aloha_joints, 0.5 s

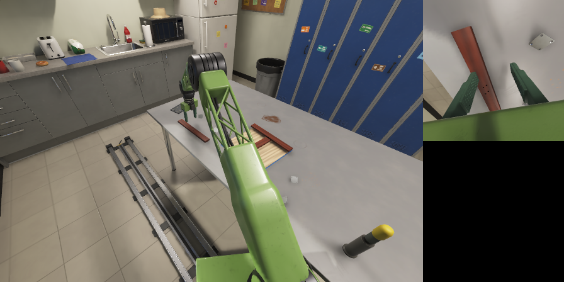R joints -14 59 67 0 55 -23, 1045 245 51, -1 -1 -100, 60 -80 0, 67. Torso joints 580. Base. Head -5 42. Camera 23 187 748, 74 -7 -67, -9 -100 0
[-0.244, 1.024, 1.161, -0.008, 0.962, -0.396, 0.64, 0.580, 0.000, 0.000, 0.000, -0.089, 0.733]

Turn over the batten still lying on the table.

[-0.302, 1.110, 0.959, 0.002, 1.075, -0.351, 0.63, 0.580, 0.000, 0.000, 0.000, -0.086, 0.734]
